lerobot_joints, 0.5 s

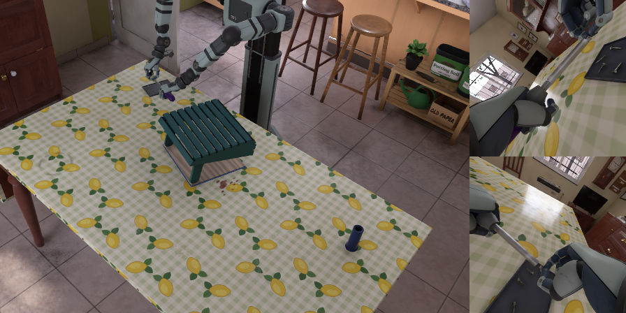R joints 115 13 -1 109 -9 33 10, 517 -218 62, 8 33 -94, 95 -32 -4, 0, tips 15 35 90, 16 45 91, 5 38 53, -8 36 47. L joints 93 -9 31 75 5 35 -34, 580 -84 39, 30 -13 -94, -81 48 -33, 0, tips 30 -52 87, 16 -29 60, 5 -28 59, -7 -25 56. Torso joints 749. Base. Camera 1823 1338 1449, -58 -44 -69, -65 75 7
{"right_j1.pos": 114.9, "right_j2.pos": 13.0, "right_j3.pos": -0.7, "right_j4.pos": 109.4, "right_j5.pos": -9.4, "right_j6.pos": 32.5, "right_j7.pos": 9.6, "right_grip.pos": 0, "right_thumb_x.pos": 14.8, "right_thumb_y.pos": 34.6, "right_thumb_z.pos": 90.1, "right_index_x.pos": 16.1, "right_index_y.pos": 44.6, "right_index_z.pos": 91.4, "right_middle_x.pos": 5.4, "right_middle_y.pos": 37.6, "right_middle_z.pos": 52.5, "right_ring_x.pos": -8.4, "right_ring_y.pos": 35.9, "right_ring_z.pos": 46.8, "left_j1.pos": 93.0, "left_j2.pos": -9.3, "left_j3.pos": 31.4, "left_j4.pos": 75.4, "left_j5.pos": 5.3, "left_j6.pos": 34.8, "left_j7.pos": -34.3, "left_grip.pos": 0, "left_thumb_x.pos": 29.6, "left_thumb_y.pos": -51.5, "left_thumb_z.pos": 87.2, "left_index_x.pos": 16.4, "left_index_y.pos": -29.1, "left_index_z.pos": 60.0, "left_middle_x.pos": 4.6, "left_middle_y.pos": -28.4, "left_middle_z.pos": 59.4, "left_ring_x.pos": -7.4, "left_ring_y.pos": -25.4, "left_ring_z.pos": 55.9, "t1.pos": 748.6, "forward.pos": 0.0, "left.pos": 0.0, "turn_left.pos": 0.0}

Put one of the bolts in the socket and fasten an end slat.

{"right_j1.pos": 116.6, "right_j2.pos": 12.8, "right_j3.pos": -0.1, "right_j4.pos": 111.2, "right_j5.pos": -7.8, "right_j6.pos": 33.1, "right_j7.pos": 11.6, "right_grip.pos": 0, "right_thumb_x.pos": 17.0, "right_thumb_y.pos": 48.8, "right_thumb_z.pos": 80.7, "right_index_x.pos": 19.1, "right_index_y.pos": 29.7, "right_index_z.pos": 80.0, "right_middle_x.pos": 5.4, "right_middle_y.pos": 37.9, "right_middle_z.pos": 53.3, "right_ring_x.pos": -8.4, "right_ring_y.pos": 35.9, "right_ring_z.pos": 46.7, "left_j1.pos": 95.3, "left_j2.pos": -8.7, "left_j3.pos": 35.0, "left_j4.pos": 75.4, "left_j5.pos": 12.3, "left_j6.pos": 26.5, "left_j7.pos": -31.4, "left_grip.pos": 0, "left_thumb_x.pos": 29.0, "left_thumb_y.pos": -52.9, "left_thumb_z.pos": 86.6, "left_index_x.pos": 17.4, "left_index_y.pos": -38.1, "left_index_z.pos": 48.0, "left_middle_x.pos": 4.4, "left_middle_y.pos": -37.5, "left_middle_z.pos": 47.5, "left_ring_x.pos": -8.0, "left_ring_y.pos": -35.3, "left_ring_z.pos": 42.8, "t1.pos": 742.6, "forward.pos": 0.1, "left.pos": 0.2, "turn_left.pos": 0.0}
